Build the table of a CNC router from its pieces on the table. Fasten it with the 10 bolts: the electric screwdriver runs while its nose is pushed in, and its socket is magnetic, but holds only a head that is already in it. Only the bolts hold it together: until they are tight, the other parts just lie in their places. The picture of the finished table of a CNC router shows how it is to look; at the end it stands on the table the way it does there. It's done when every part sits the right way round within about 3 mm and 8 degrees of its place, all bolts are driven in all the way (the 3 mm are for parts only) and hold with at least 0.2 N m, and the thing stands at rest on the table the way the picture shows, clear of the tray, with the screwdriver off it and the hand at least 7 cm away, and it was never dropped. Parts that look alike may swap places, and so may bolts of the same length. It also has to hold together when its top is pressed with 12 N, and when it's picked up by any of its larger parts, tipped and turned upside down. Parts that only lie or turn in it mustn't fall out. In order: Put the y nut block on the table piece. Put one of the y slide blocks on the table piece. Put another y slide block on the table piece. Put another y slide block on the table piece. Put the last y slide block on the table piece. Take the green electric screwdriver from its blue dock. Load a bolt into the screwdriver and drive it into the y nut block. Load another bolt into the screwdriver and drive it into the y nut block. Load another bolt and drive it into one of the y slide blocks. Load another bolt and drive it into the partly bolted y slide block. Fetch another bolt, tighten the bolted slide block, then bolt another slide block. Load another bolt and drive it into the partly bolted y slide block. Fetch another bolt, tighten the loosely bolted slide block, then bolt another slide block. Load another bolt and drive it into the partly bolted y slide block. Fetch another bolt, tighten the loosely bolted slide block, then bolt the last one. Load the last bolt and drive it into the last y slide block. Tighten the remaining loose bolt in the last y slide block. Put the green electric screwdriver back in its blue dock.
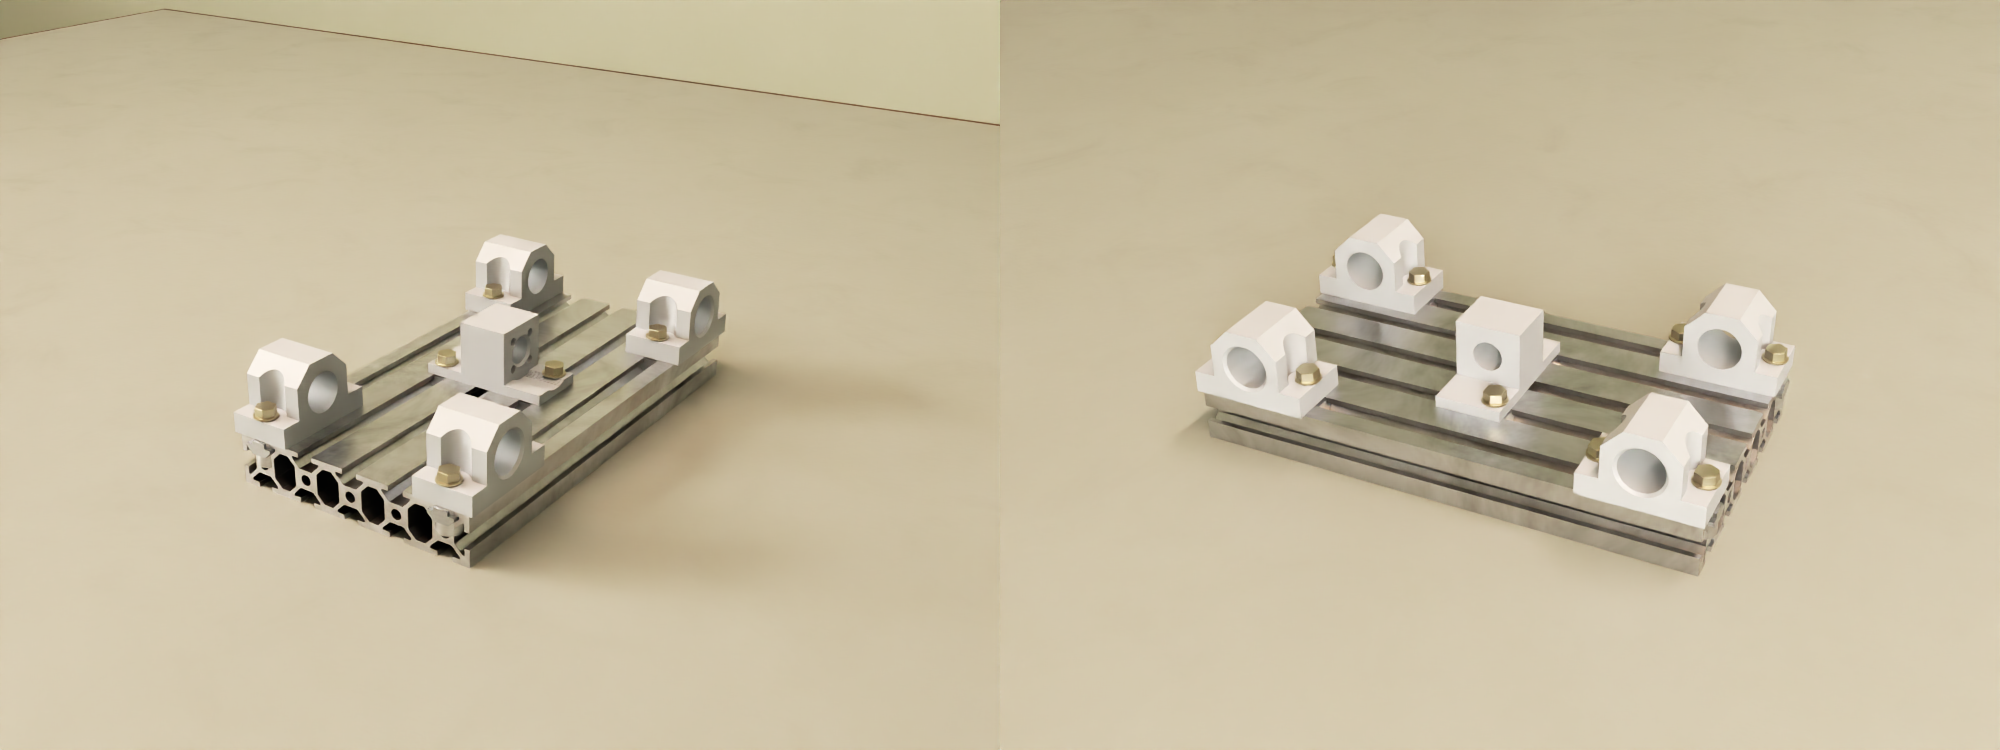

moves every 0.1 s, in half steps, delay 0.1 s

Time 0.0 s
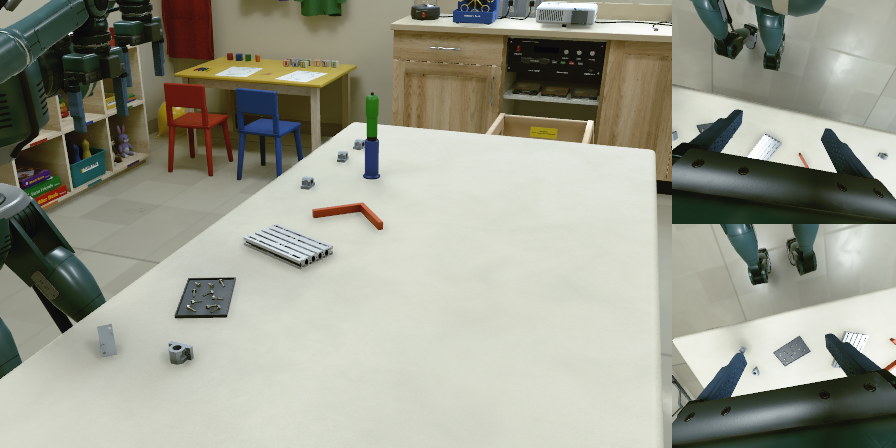C523 R392590575501600500537500593110e361557510 L393585648499600500536500593110e367530719

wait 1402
B504503500
B510509500
B518516500
B525522500
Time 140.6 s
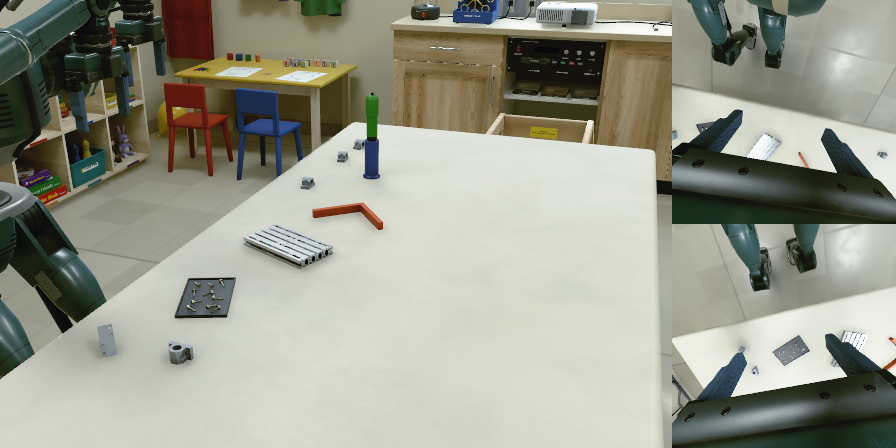C523 R393590575501600500536500593110e363557511 L395585648500600500536500593110e369530719

B531526500
B536530500
B539533500
B540535500
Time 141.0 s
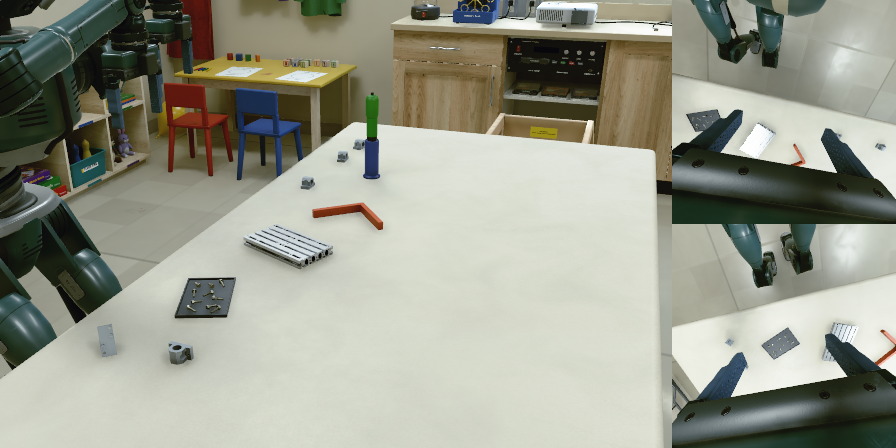C523 R410590581501600500537500593110e379557517 L411585654499600500536500593110e385530725

B541535500
B540533499
B537531499
B533528500
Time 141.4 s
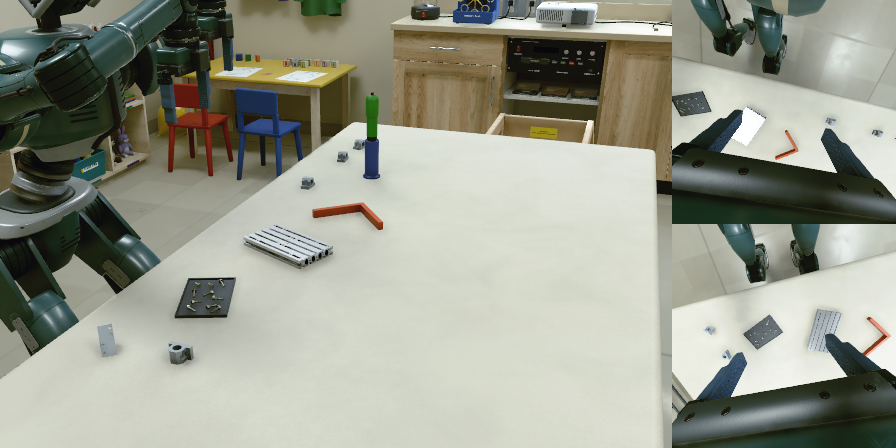C523 R432590589501600500537500593110e401557524 L433585662499600500536500593110e407530732

B528524500
B522519500
B515513500
B507507500
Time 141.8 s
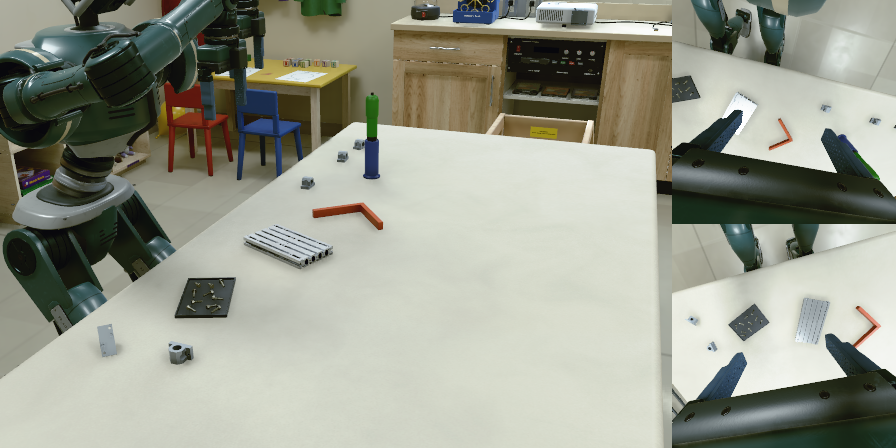C523 R448590594501600500537500593110e417557530 L449585667499600500536501593110e423530738

hold
hold
hold
hold
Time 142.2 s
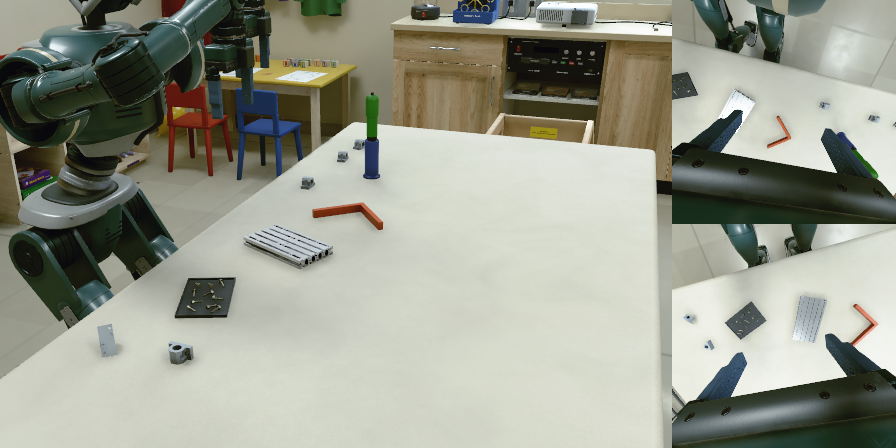C523 R449590595501600500537500593110e419557531 L451585668499600500536500593110e425530739

hold
hold
hold
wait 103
R497502497500502500460
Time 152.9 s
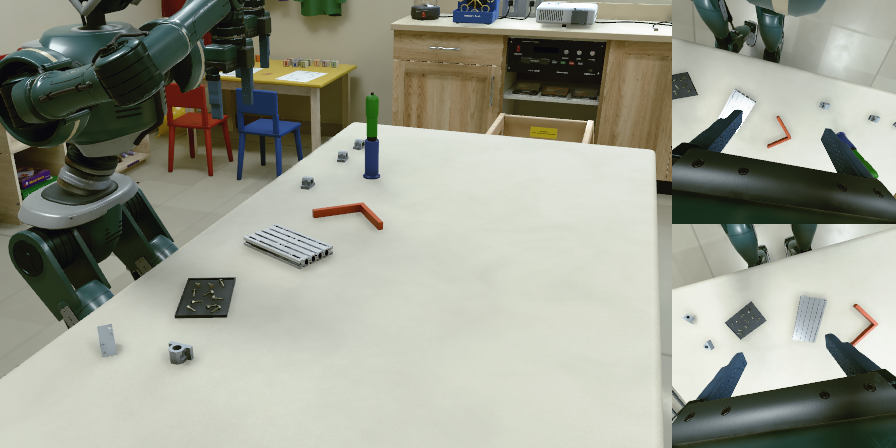C523 R449590595501600500537500593110e419557530 L451585668499600500536500593110e425530739

R490514482500504500460e480494480
R478526463500510500460e460488460
R467540444500516500460e440486443
R459552432500520500460
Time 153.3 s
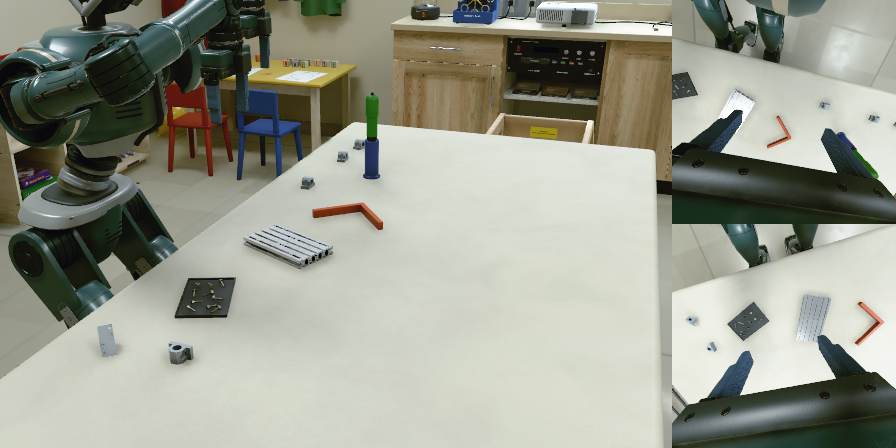C523 R447593591501600499540500592086e415556526 L451585668499600500536500593110e425530739

R456556425500522500464
R453558422501522502500e422536435
R452558420500522500500
R452558420500522500500
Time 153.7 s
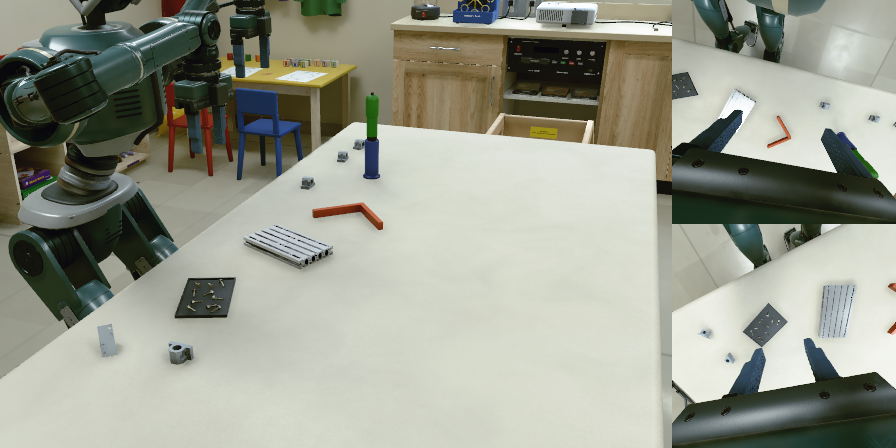C523 R438605575501600500554500584050e399560512 L451585668499600500536501593110e425530739

R453558422498522501500
R453558422498522501500
R453558422500522500500
R454556423500522500500
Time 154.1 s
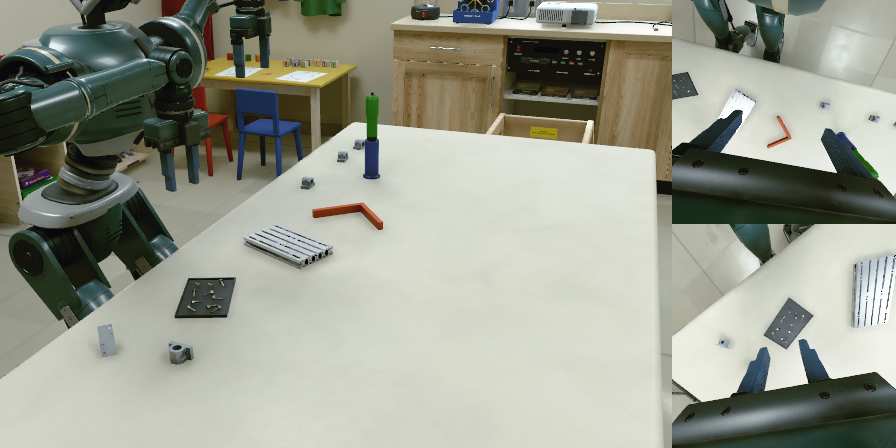C523 R428618557501600499567500574041e379569501 L451585668499600500536501593110e425530739

R454556423498522501500
R454558423498522501500
R453558422500522500500
R452556420500522500500
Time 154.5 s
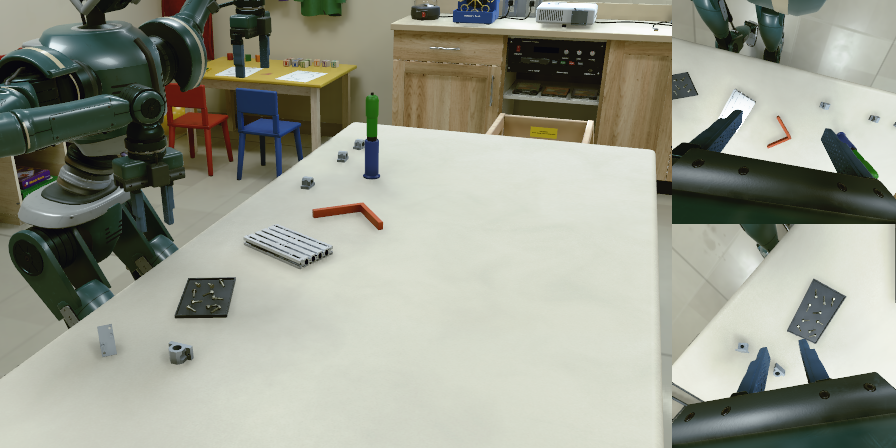C523 R418630540501600499579500562041e356576499 L451585668499600500536501593110e425530739

R453556422500522500500
R454556423498522501500
R457560426498520501500
R462562432499518498500
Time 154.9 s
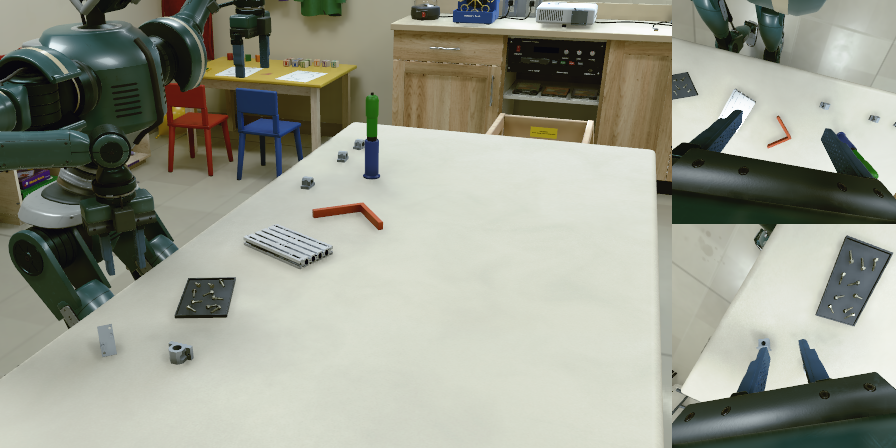C523 R407643523500600500588500548041e336578502 L451585668499600500536500593110e425530739

R471566448499514498500
R480564467500510500500
R490552485
R497534497
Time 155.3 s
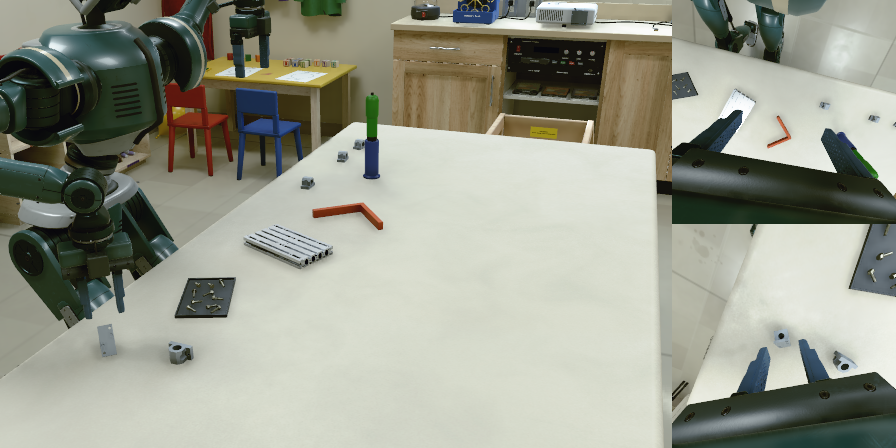C523 R401655512501600500592500539041e329578505 L451585668499600500536500593110e425530739

R500516500
hold
R500500500
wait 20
R500504500
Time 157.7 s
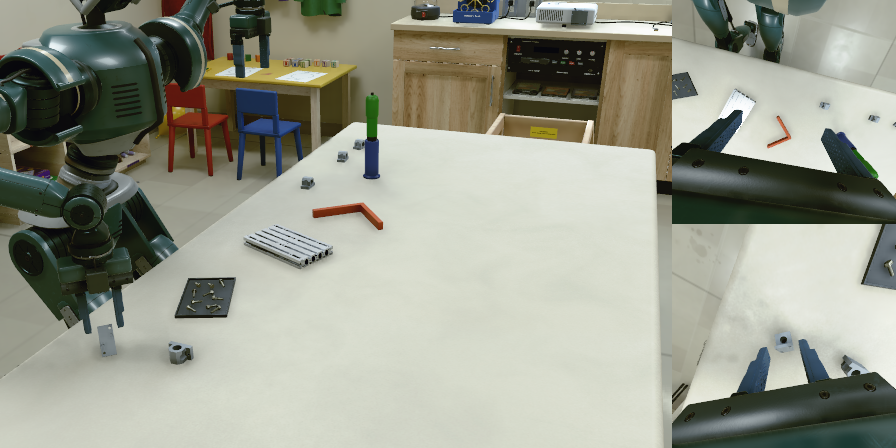C523 R400661511501600500593500538041e330578504 L451585668499600500536500593110e425529739

R502516499
R502526499
R502530499
R500528500
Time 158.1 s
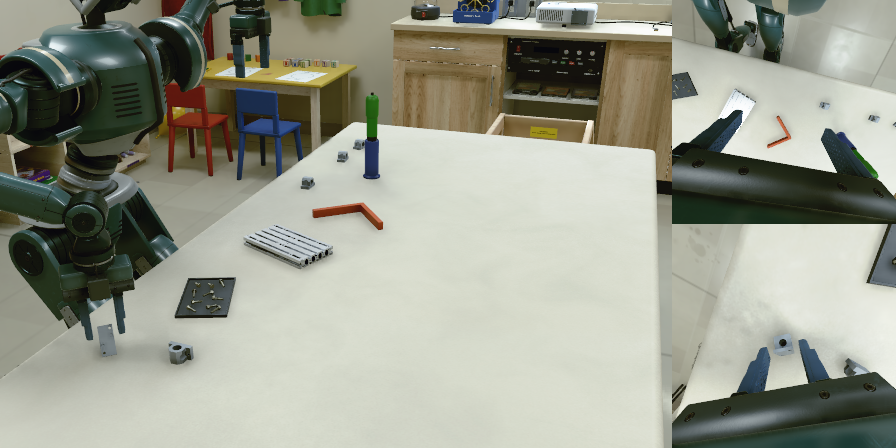C523 R401665511500600500593500538041e332579504 L451585668499600500536500593110e425529739

R500524500
R500516500
R500508500
hold
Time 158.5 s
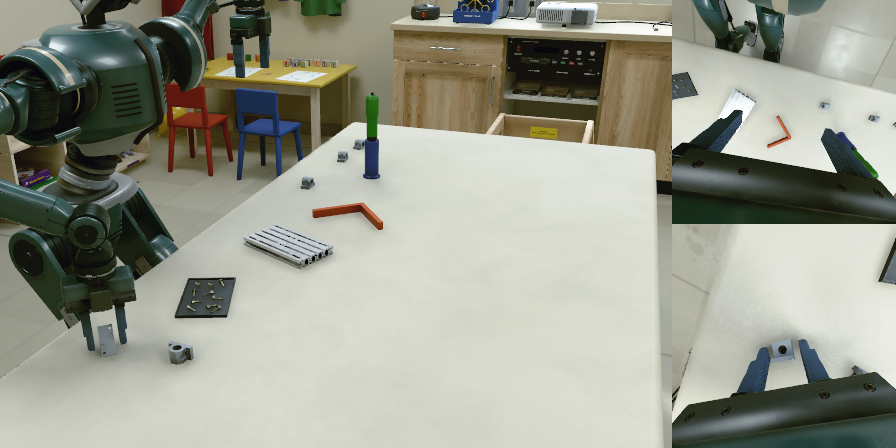C523 R401670511501600500593500538041e334580503 L451585668499600500536500593110e425529739

hold
R500500500500500500460
hold
hold
hold
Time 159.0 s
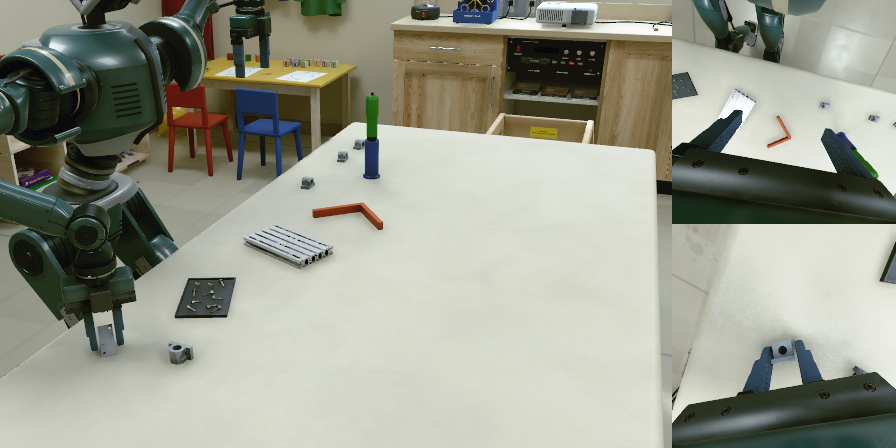C523 R401670511501600500593500538027e334580503 L451585668499600500536500593110e425529739

hold
hold
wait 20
R500490500 L502498499498498501460
R500472500 L502494493491496505460
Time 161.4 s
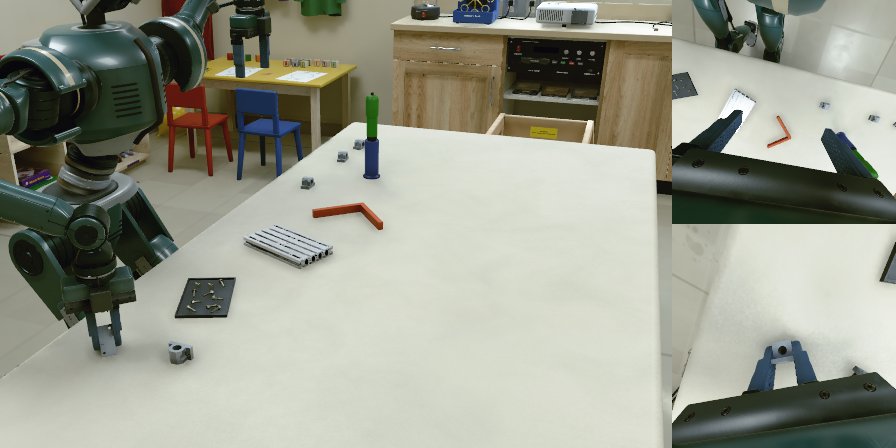C523 R401670511500600500593500538024e334580503 L451585668499600500536500593110e425529739

R503450503501502502500 L504490489482494507460
R506430510504504502500 L505486485477490510460
R511430522511508504500 L507484481471488512460
R520450535521512506500 L507480478466488513460
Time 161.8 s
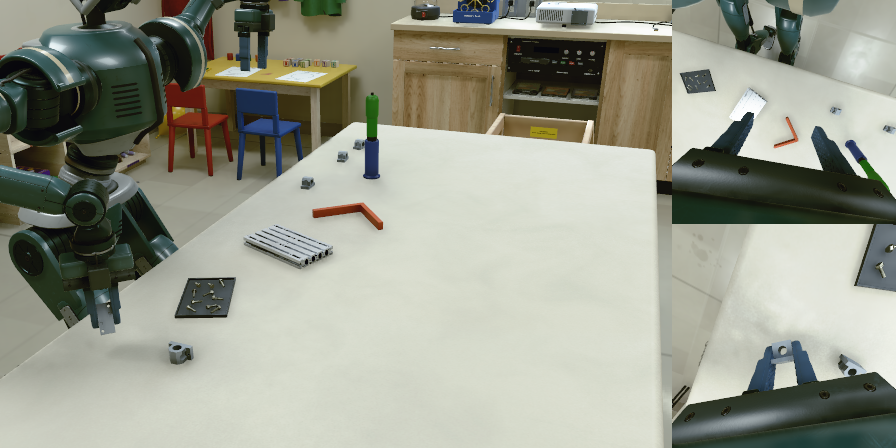C523 R401658513500600502593499536024e331578504 L452582665494599486530516594076e426534742

R528468544531516508500 L507478478466488513463
R531478547532518509500 L509478479468486515500
R532478549532518509500 L507478478468486515500
R531478550532518509500 L509478479468486515500
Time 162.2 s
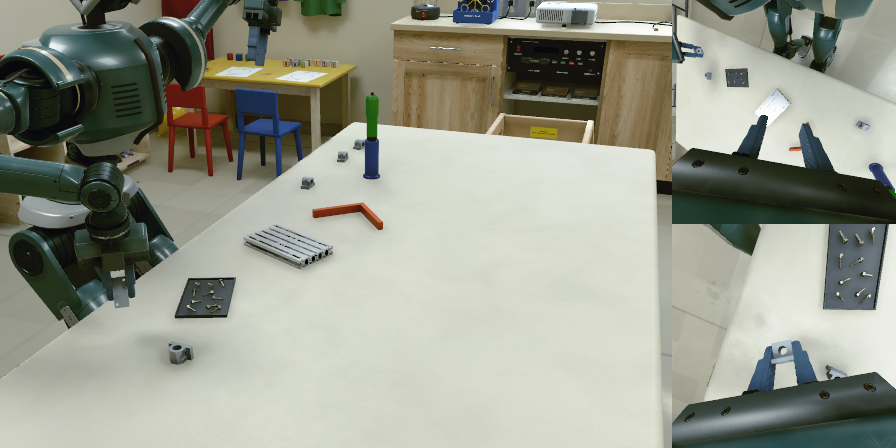C523 R406651521496598520597499526024e336579502 L453578661487592464520538590044e428544747

R532476549532518506500 L509476479466488513500
R532478549532518506500 L509476479466488513500
R533476551531516508500 L510474478468486515500
R534476548532518509500e533500492 L510474478468486515500
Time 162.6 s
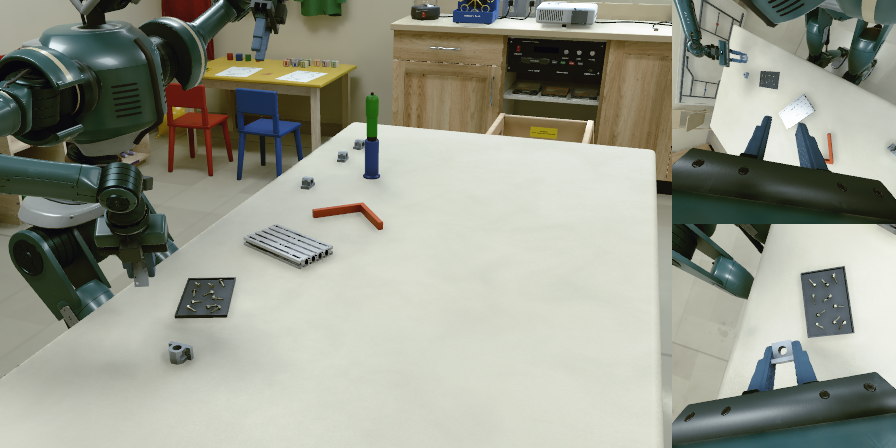C523 R413646534494589546599501511024e343580500 L455572656483577438504563577034e430555751

R532476546532518509500 L509474479466486513500
R534476548532518506500 L510476481466488513500
R532476549532518506500 L511474482468488515500
R534476548531518508500 L511474482468486515500
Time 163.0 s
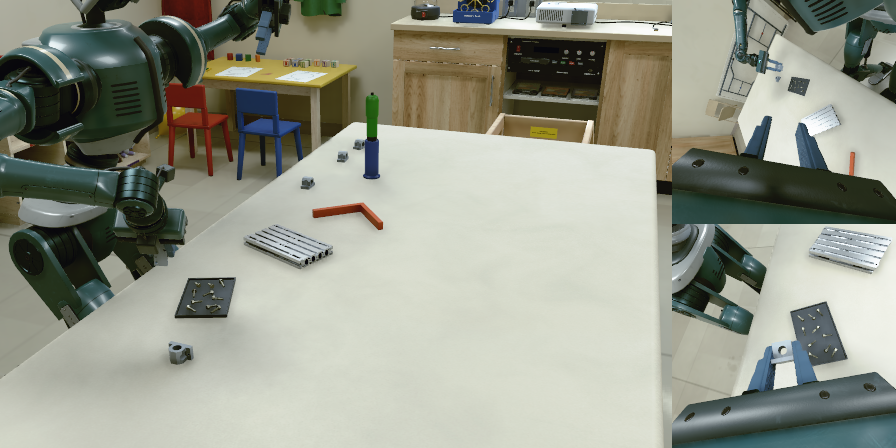C523 R420641545496575566600507498024e350581499 L458567652483557420490580559034e432568753

R534474548531518508500 L510474481466486513500
R535474546532518506500e523504499 L511472482466488513500
R535474544532518506500 L512472484468488515500
R534474545531518508500 L515476484469486516500
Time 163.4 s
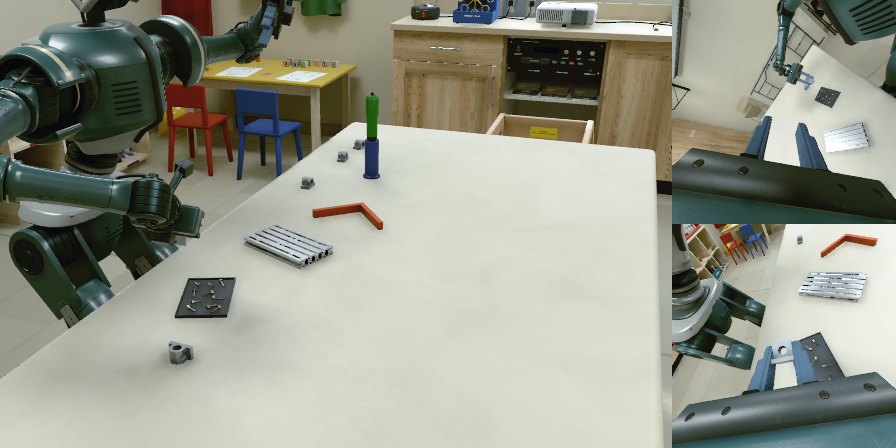C523 R427635555502557582598515488024e355583499 L460561648487534407476590536034e435583753

R534474545532518509500 L518478487469486516500
R535474544532518509500 L519478491470486518500e498548494
R535474544531518508500e520512499 L520480493470488521500
R535472544532518506500 L520480493470488521500
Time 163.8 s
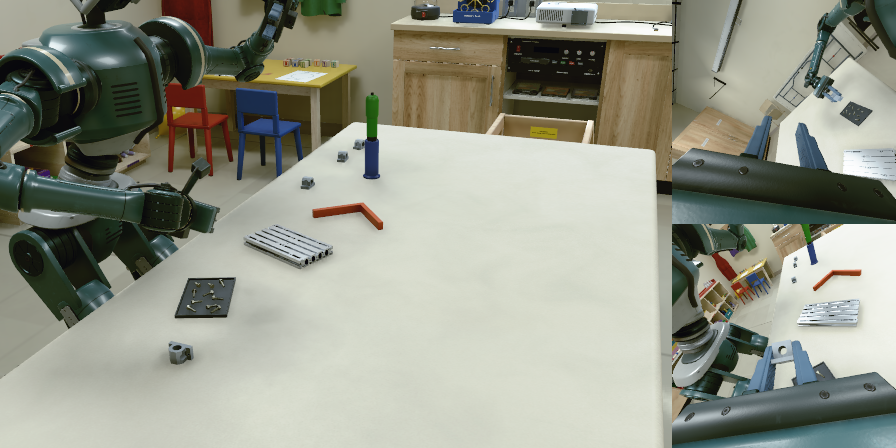C523 R435630566510537592594526479024e359586499 L464556646494510401462592512034e435595750

R537472542532518506500 L523482496472488522500
R534476542532518509500 L524486497473488524500
R535474544531518508500 L527488500473488524500
R537472542532518506500 L528490502474490525500
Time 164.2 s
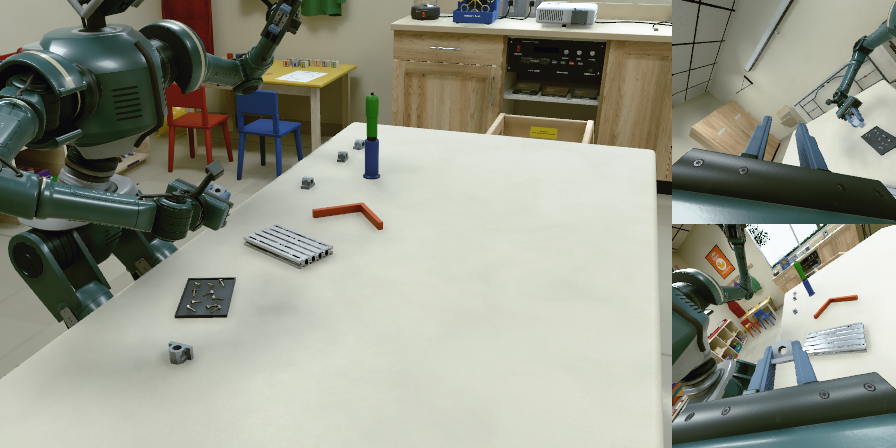C523 R442624576521516597589537475024e364589499 L469553645503489401447584489034e434604749

R534474539531518508500 L531492502475490527500
R530478532527516506500 L532494504475490527500
R524482527521512506500 L532496506475492529500
R517488520514508504500 L533496508475492529500
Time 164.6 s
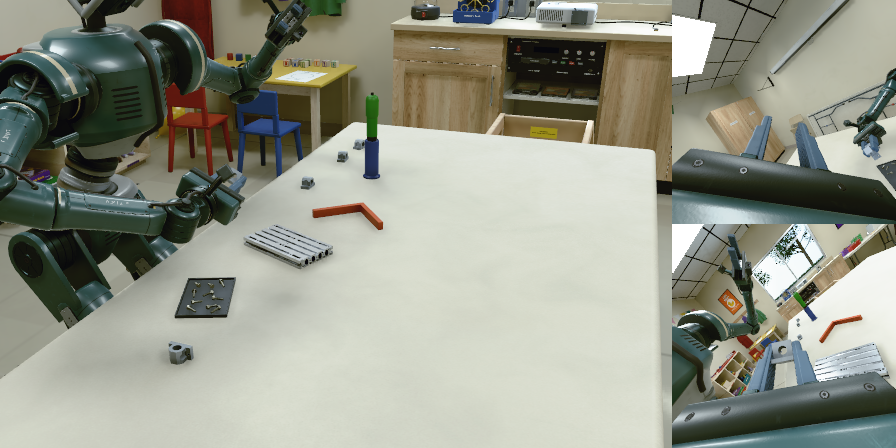C523 R449618584532497595584547473024e367595500 L476551646514472405433568470034e432610747

R512492511510506502500 L535496507477492528500
L533498508477492528500
L533498508477492528500
L535498509477492528500
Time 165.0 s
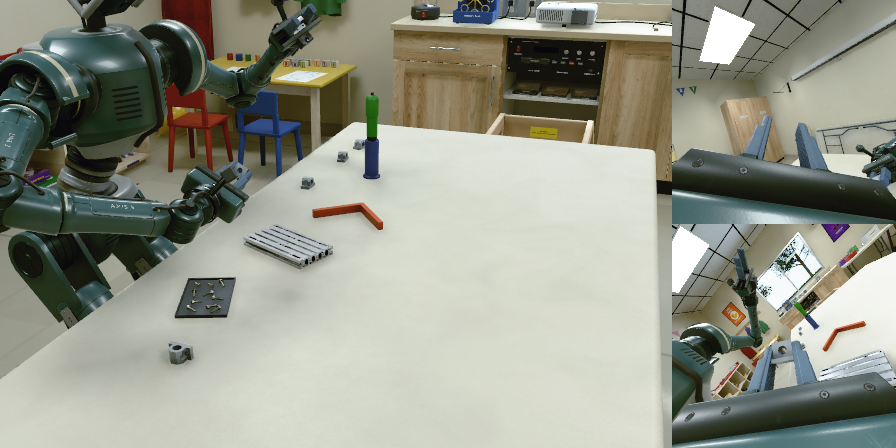C523 R452617586535492593582550473024e369597501 L483551647526459413423545455034e431613746

L535498509477492528500
L535498509477490528500
L533500508478490530500
L533500508478492530500
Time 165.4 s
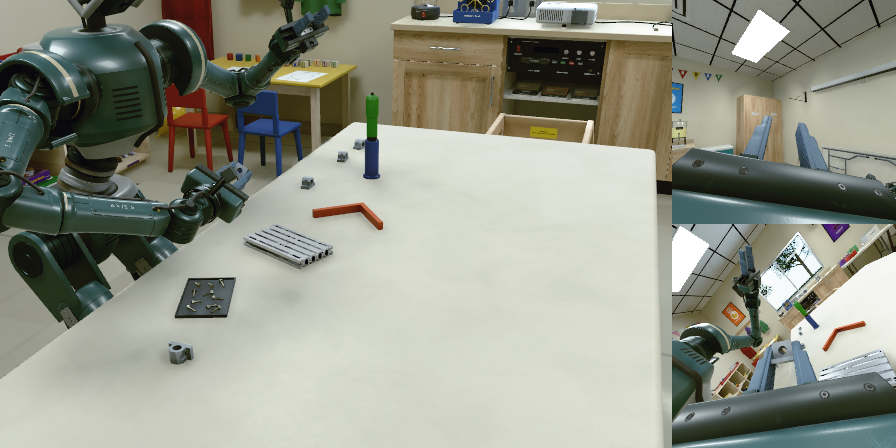C523 R452617586535492593582550473024e369597501 L490550649541452423419520444034e431612747

L534502505478494530500e509488498
L533506501479494531500
L530510498481494533500
L527514495482496534500
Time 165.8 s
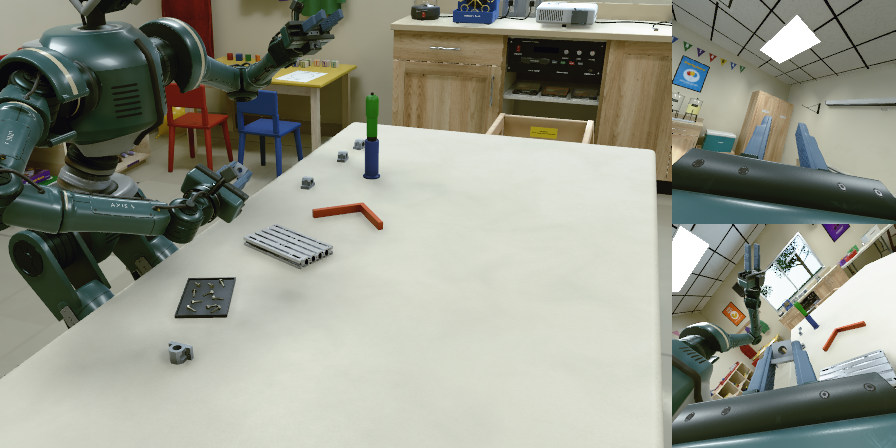C523 R451617586535492593582550473024e369597501 L497551650556451433421491440034e433609747

L525516492485498534500
L522520486488498535500
L520522483489500536500
R500500500 L517526477489502536500
